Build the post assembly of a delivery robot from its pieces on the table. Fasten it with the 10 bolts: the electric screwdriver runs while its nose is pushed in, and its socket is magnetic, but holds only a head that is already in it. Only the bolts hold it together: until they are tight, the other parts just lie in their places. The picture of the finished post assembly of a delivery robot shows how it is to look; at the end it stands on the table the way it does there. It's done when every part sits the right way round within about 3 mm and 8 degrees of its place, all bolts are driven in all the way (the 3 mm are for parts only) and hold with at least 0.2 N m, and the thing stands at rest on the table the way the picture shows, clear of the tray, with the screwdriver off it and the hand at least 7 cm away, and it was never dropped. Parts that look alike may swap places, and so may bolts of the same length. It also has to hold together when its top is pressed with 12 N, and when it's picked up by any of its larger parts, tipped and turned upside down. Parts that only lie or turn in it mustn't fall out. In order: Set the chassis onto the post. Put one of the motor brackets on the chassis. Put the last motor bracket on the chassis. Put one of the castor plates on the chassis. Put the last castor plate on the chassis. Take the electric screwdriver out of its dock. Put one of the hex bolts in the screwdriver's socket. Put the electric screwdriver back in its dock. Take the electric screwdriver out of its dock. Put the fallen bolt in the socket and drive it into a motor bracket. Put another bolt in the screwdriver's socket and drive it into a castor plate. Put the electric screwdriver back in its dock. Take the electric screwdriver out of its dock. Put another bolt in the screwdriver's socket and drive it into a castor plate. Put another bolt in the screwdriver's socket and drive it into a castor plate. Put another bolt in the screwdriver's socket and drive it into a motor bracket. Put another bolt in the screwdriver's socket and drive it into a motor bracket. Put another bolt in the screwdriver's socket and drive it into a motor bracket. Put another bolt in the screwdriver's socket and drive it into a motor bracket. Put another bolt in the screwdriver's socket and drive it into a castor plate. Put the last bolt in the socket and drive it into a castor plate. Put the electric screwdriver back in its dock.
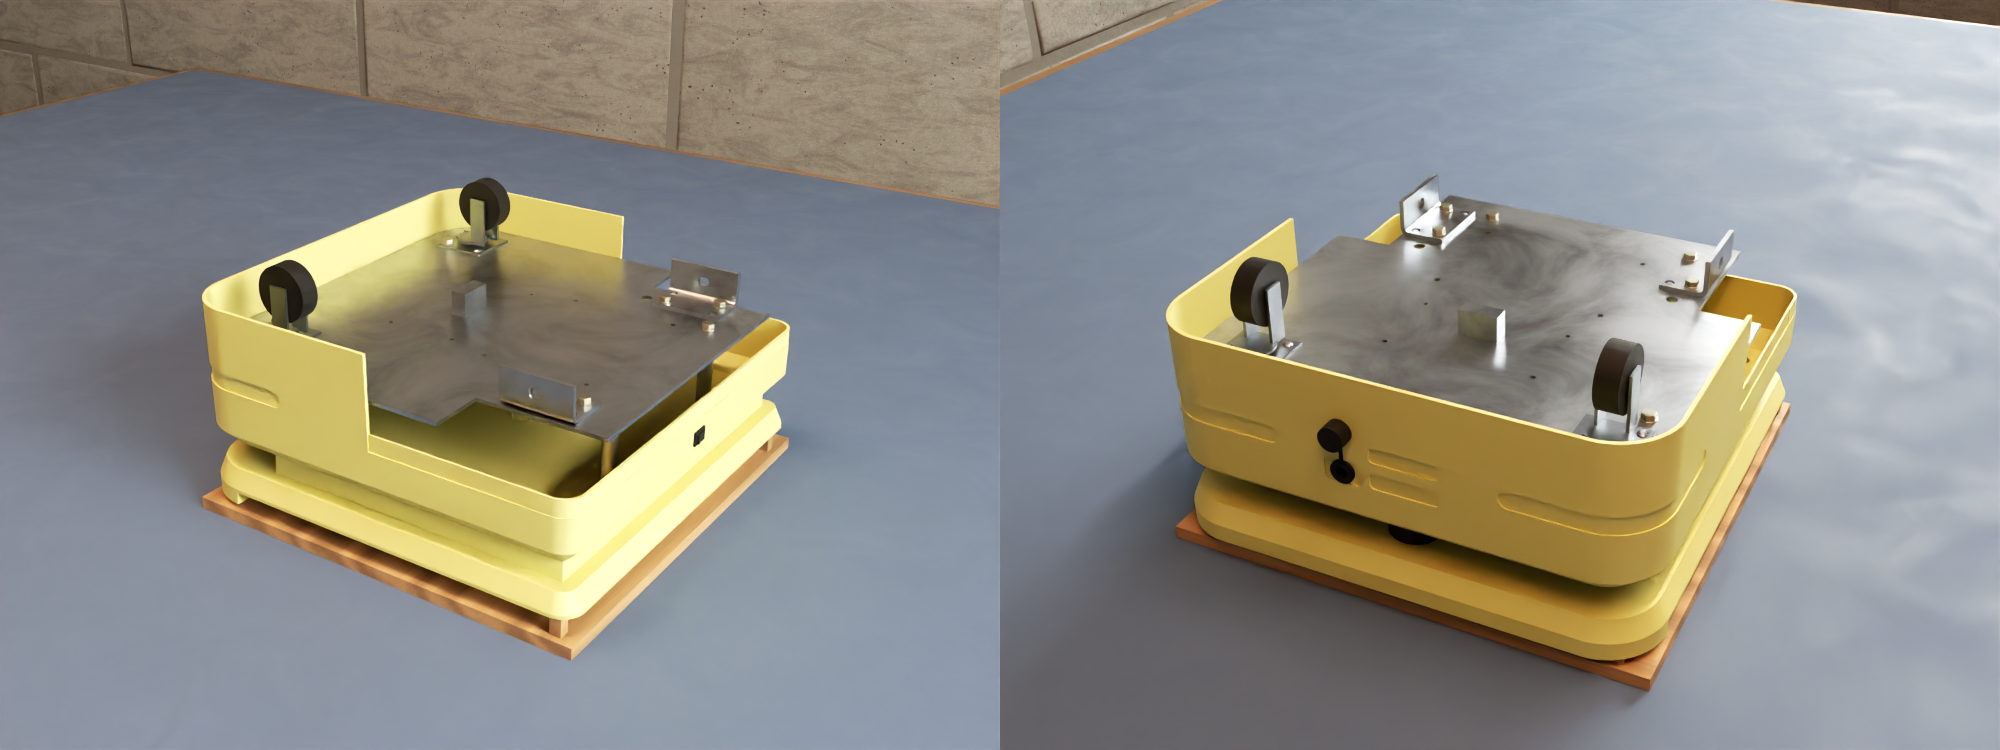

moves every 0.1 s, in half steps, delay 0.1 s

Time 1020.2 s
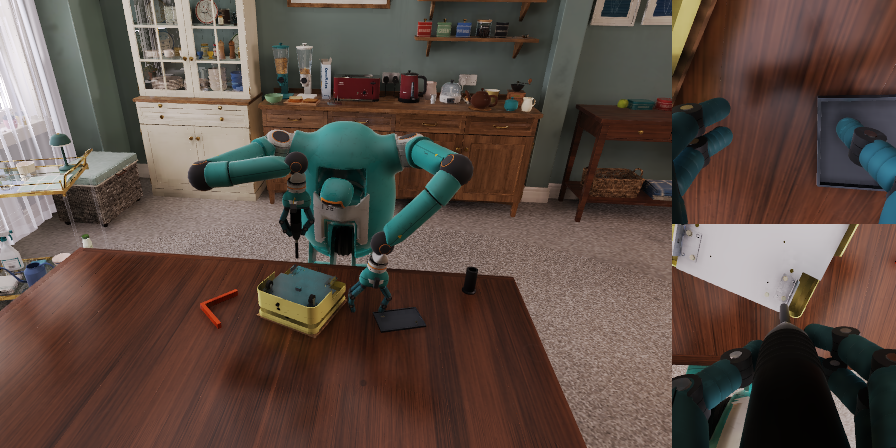C527 R469673571498600501400498502021t500481646i512522646m488517646e397627576 L526723533484599498599516507076t500547646i512454647m488454647e586612547

L503510496
L505506493
L506502490
L506502490
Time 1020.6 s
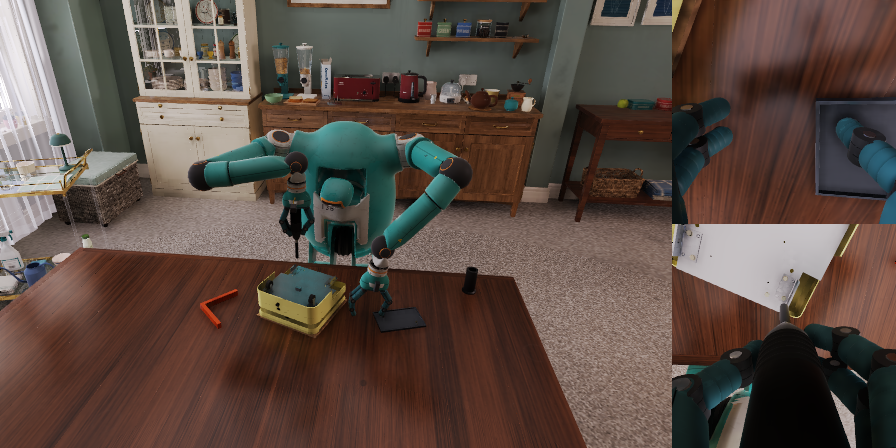C527 R469673571498600501400498502021t500481646i512522646m488517646e397627576 L527725533484599498599516507075t500547645i512454647m488454647e586614547

L506502490
L508500489
L510500488
L508500489
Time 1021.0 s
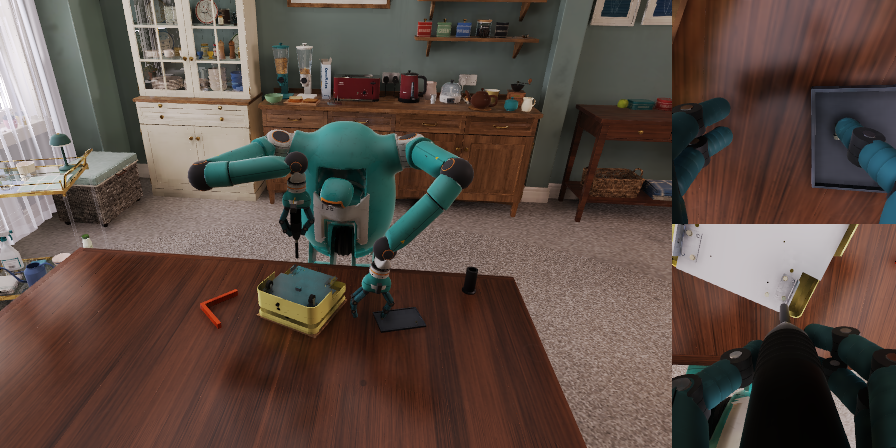C527 R469673571498600501400498502021t500481646i512522646m488517646e397627576 L528725530484599498599516507075t500547645i512454647m488454647e588614547

L506500490500500500500
L504486491t500501501e501488502
L503466496
L511456499500500496500
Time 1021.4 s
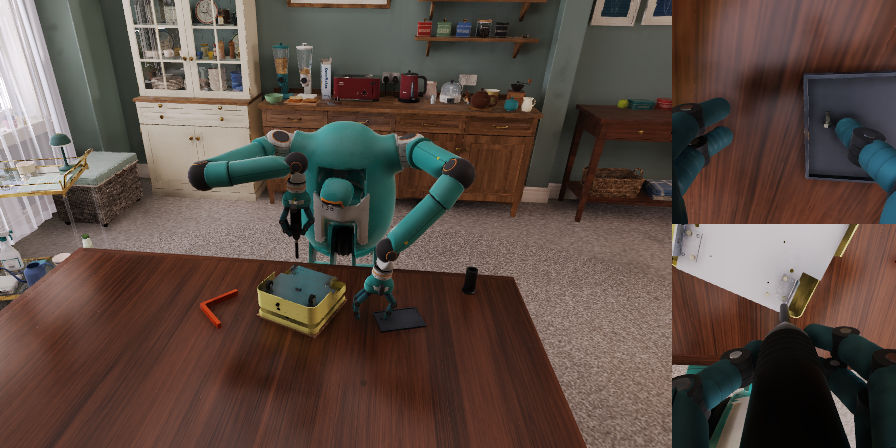C527 R469673571498600501400498502021t500481646i512522646m488517646e397627576 L530724528484599498599516507076t500547645i512454647m488454647e589613548

L528464497502500490500
L540474495502500486500t500500499
L548480493503500483500
L542486494501500484500
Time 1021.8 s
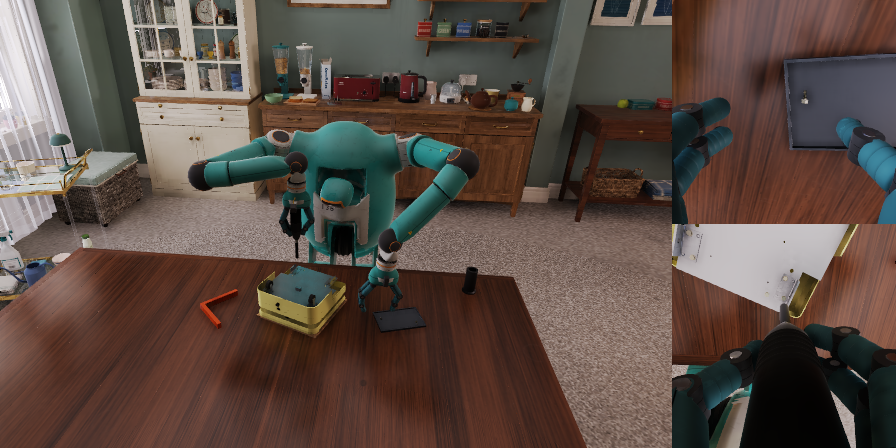C527 R469673571498600501400498502021t500481646i512522646m488517646e397627576 L535716528491600499599509507076t500548646i512454647m488454647e591607549

L531492495501500488500e496484502
L518496500501500493500
hold
L502500499
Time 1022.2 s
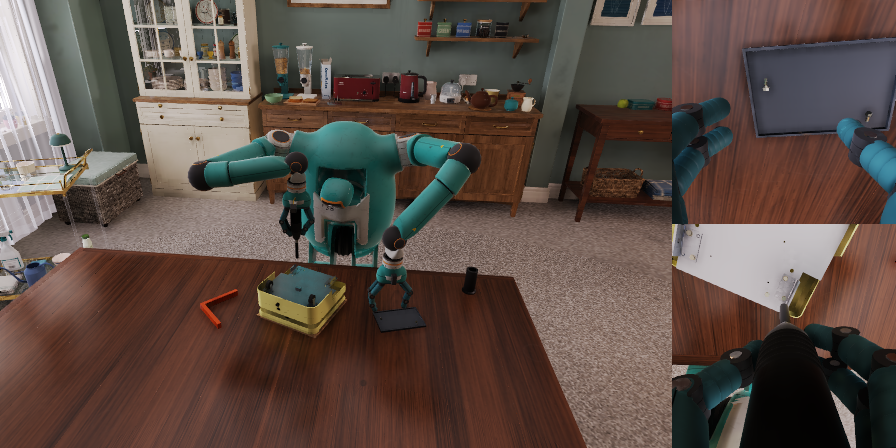C527 R469673571498600501400498502021t500481646i512522646m488517646e397627576 L543714527500600500600500507076t500548645i512454647m488454647e592604550

hold
hold
hold
hold
hold
Ri500471486
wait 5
Lt500498500i500502499m500502499
L496502502500508500500t500492493i500511488m500511488
L495504503502518499500t500488488i500512486m500512486
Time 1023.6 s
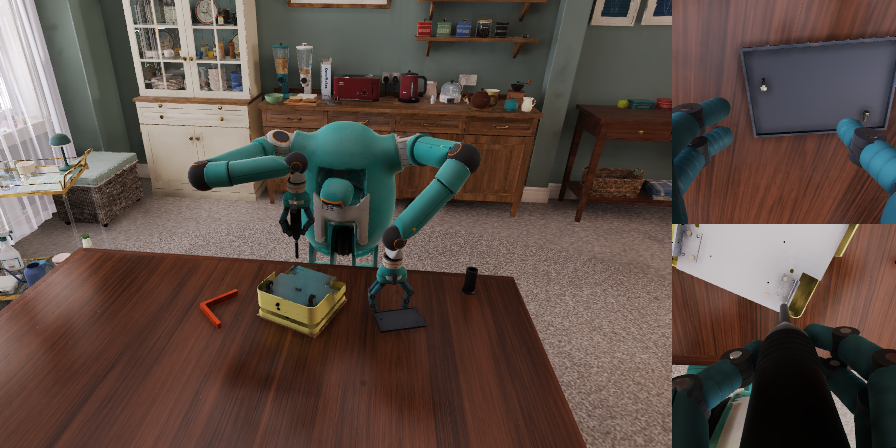C527 R469673571498600501400498502021t500481646i512522646m488517646e397627576 L543714527500600499600500507075t500547645i512455646m488455646e592604550

L490506507502534499500t500488486i500511487m500511487
L488510511503550501500t500490490i500510493m500510493
L486512512503558501500t500494495i500510497m500510497
L485510510501560502500t500497498i500511499m500511499e490510494
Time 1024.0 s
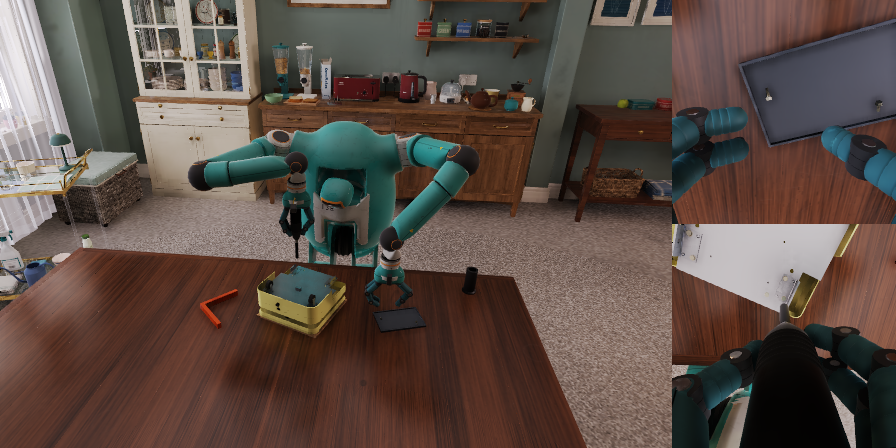C527 R469673571498600501400498502021t500481646i512522646m488517646e397627576 L541716529500600501597500476041t500531630i512472631m488472631e591607549

L486508507501562502500t500496500i500512500m500512500
L486508507501562502500t500495500i500512500m500512500
L489506505501560502500t500493501i500505500m500505500
L491508505501560502500t500488501i500505500m500505500e493506499
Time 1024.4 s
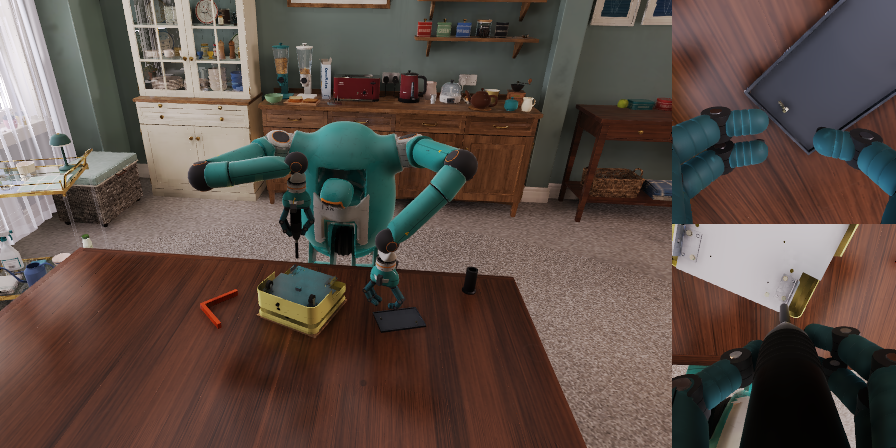C527 R469673571498600501400498502021t500481646i512522646m488517646e397627575 L538718530500600502579502439025t500527629i512484631m488484631e589609548

L493508504498562501500t500489500
L494504501498562501500t500498500i500501500m500501500
L496506502498560501500t500499498i500505499m500504499
L497504499498560501500t500496496i500507497m500507497
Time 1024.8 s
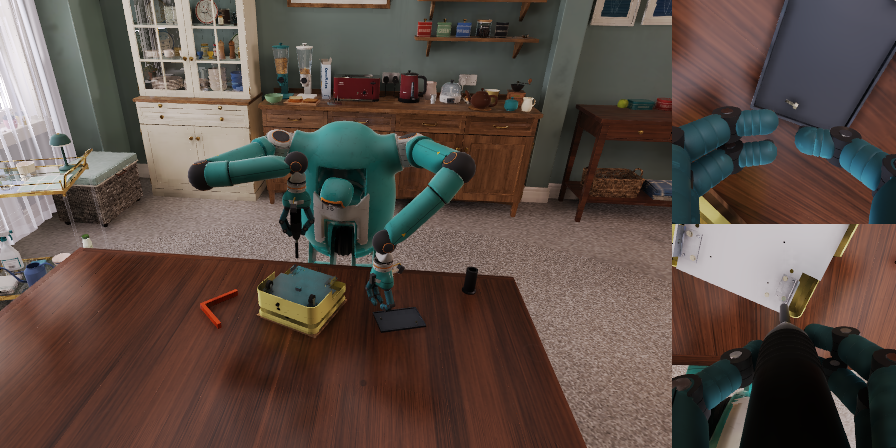C527 R469673571498600501400498502021t500481646i512522646m488517646e397627576 L536719531500600502543502410010t500516630i512488631m488488631e588610548

L501502497498560501500t500491494i500509495m500509495e497500499
L502502495498558501500t500492496i500506497
L500502496498546501500t500496499i500502499m500502499
L502502499497532499500t500502505i500493504m500493504
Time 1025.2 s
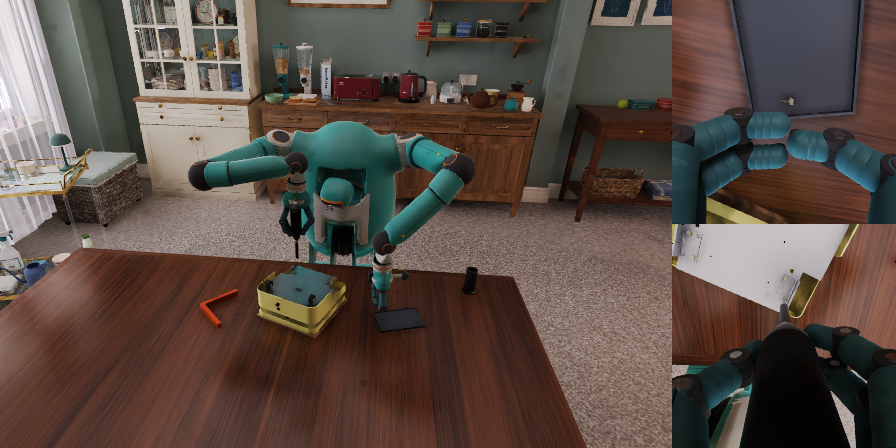C527 R469673571498600501400498502021t500481646i512522646m488517646e397627576 L536720530500600501499501400000t500509625i512496627m488496626e588611548

L502500499499518498500
L502500499500506500500
hold
hold
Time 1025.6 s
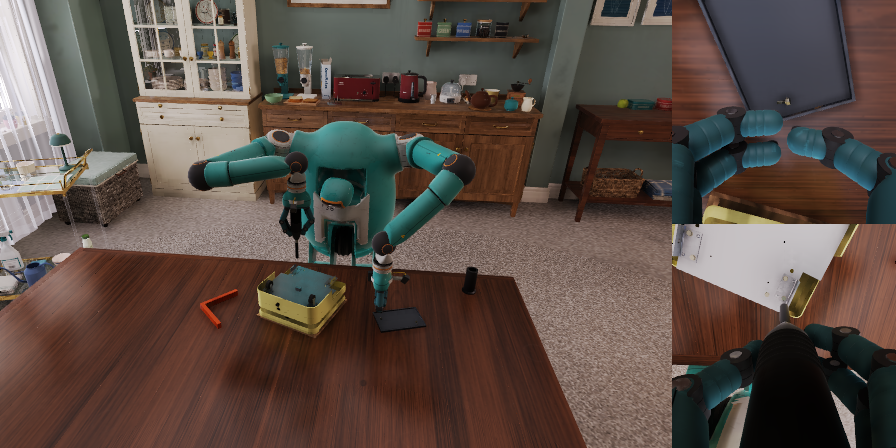C527 R469673571498600501400498502021t500481646i512522646m488517646e397627576 L536720530500600500484500401004t500511629i512490630m488490630e589612548

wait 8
Lt500503500i500498500m500498500
L499498507502500499500t500511501i500489500m500489500
L499494516506500499500t500518500i500481500m500481500
L502488530513500498500t500521504i500476508m500476508
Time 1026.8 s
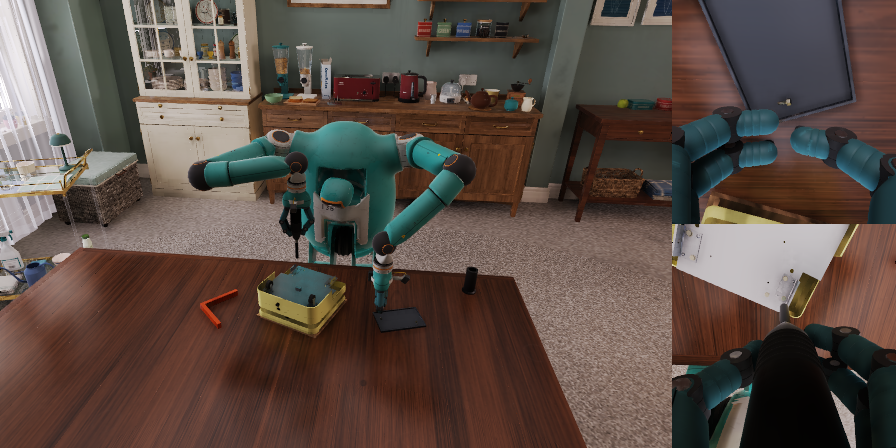C527 R469673571498600501400498502021t500481646i512522646m488517646e397627576 L536720530500600501484501401011t500515630i512487631m488487630e589612548

L503486546517500498500t500520512i500474516m500474516
L501494546517500498500t500519515e500496500
L501506538514500497500
L500520522510500497500t500506504
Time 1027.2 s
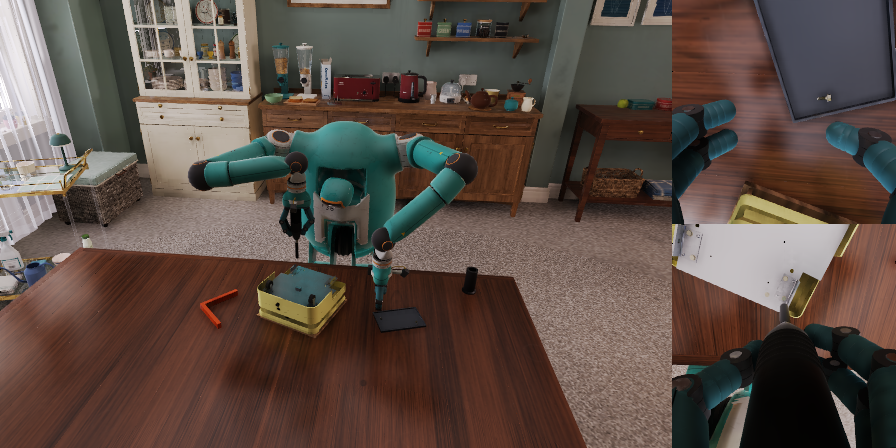C527 R469673571498600501400498502021t500481646i512522646m488517646e397627576 L537718539502599512484512402068t500541641i512456645m488456645e590611548

L500532509
L503528501
L502518499
L501512497
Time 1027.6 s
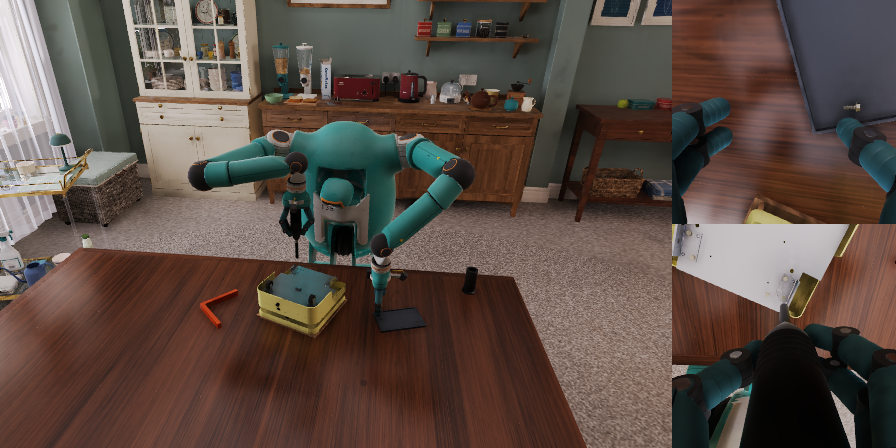C527 R469673571498600501400498502021t500481646i512522646m488517646e397627576 L537723542503599516484516403076t500547646i512454647m488454646e588615547

L504510498
L507506496
Rt500530485 L510506497
L512504496
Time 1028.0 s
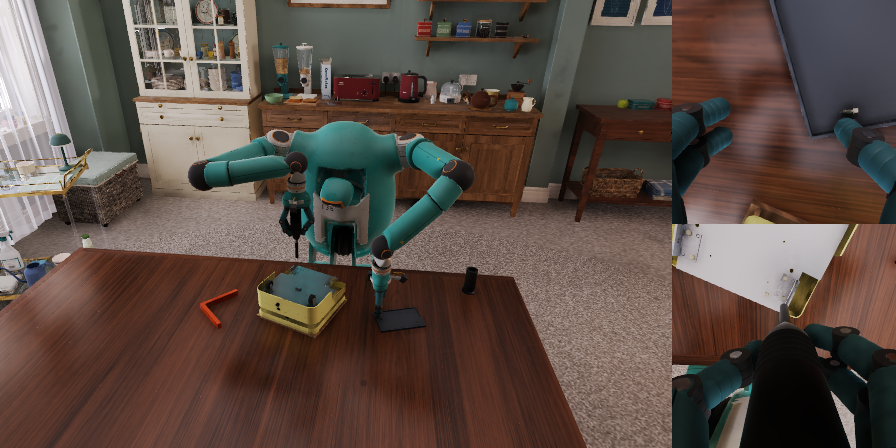C527 R469673571498600501400498502021t500481646i512522646m488517646e397627576 L537725541503599515484515403075t500546645i512454647m488454646e589616547

L511500495
L511500495
L512500494
L512500494
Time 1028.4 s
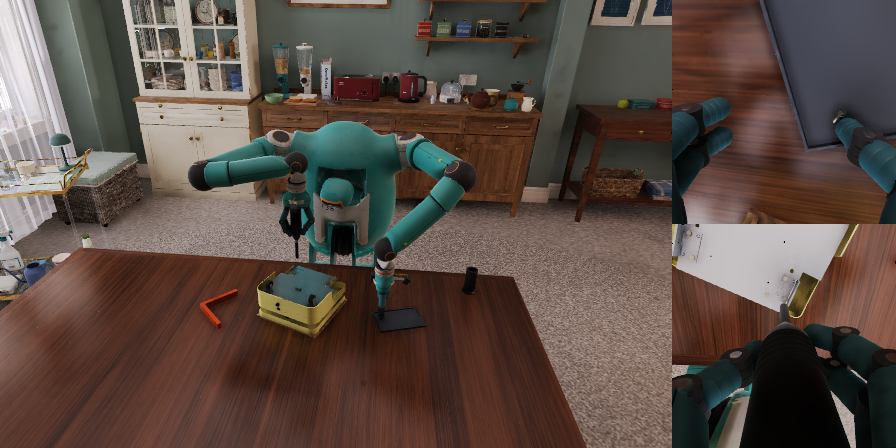C527 R469673571498600501400498502021t500481646i512522646m488517646e397627576 L540725540503599516484516403075t500547645i512454647m488454646e590616548

L511500495
L508484494
L506466495e507472505
L503460485494500501500
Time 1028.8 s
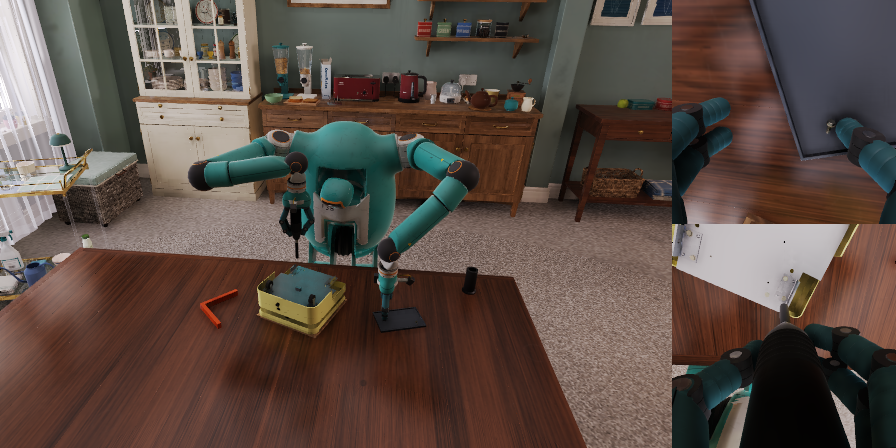C527 R469673571498600501400498502021t500481646i512522646m488517646e397627576 L542724539503599516484516403075t500547645i512454647m488454646e592616548

L502466472489500501500
L501472459486500503500
L500480453483500502500
L500488460486500503500
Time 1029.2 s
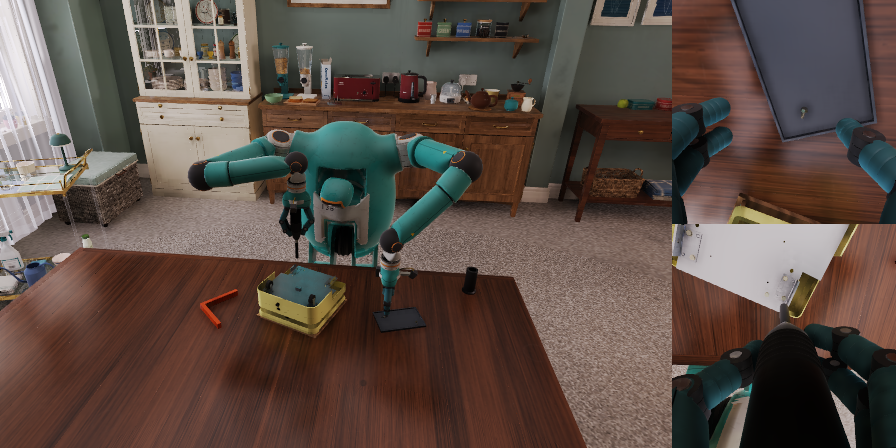C527 R469673571498600501400498502021t500481646i512522646m488517646e397627576 L543716533501600509484509402076t500547645i512454647m488454646e594610550

L500492473490500503500
L502496486494500501500
hold
L500500500
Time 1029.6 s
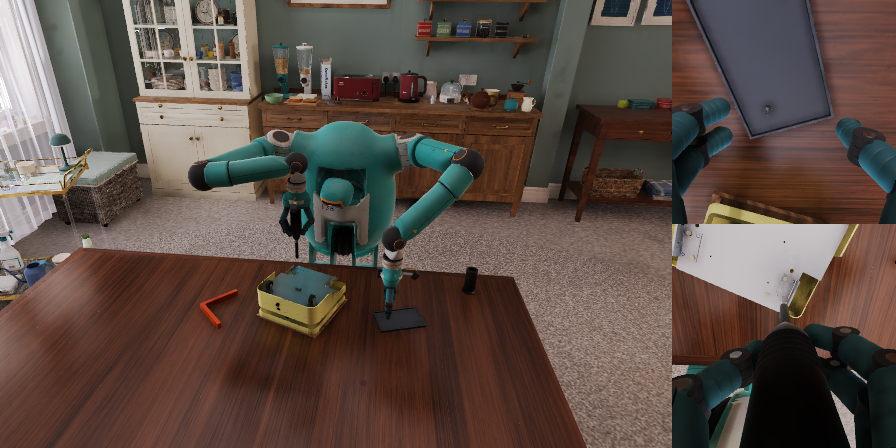C527 R469673571498600501400498502021t500481646i512522646m488517646e397627576 L543714526500600500484500401076t500547645i512454647m488454646e595608550

hold
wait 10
L498500501500498500500t500495496i500505496m500505496
L496504505500490500500t500490491i500512486m500512486
L489510510502478499500t500488486i500513485m500513485e487500496
